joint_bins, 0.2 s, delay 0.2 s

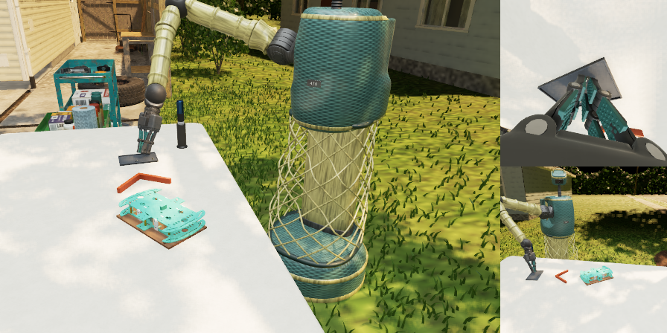R joints 139 62 3 113 72 24 -136, 664 -516 33, 42 6 -91, -15 99 0, 6. Torso joints 630. Base. Camera 1633 642 599, -77 -50 -40, -56 83 3

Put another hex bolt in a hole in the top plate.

124 133 137 131 113 146 164 0 128 128 128 128
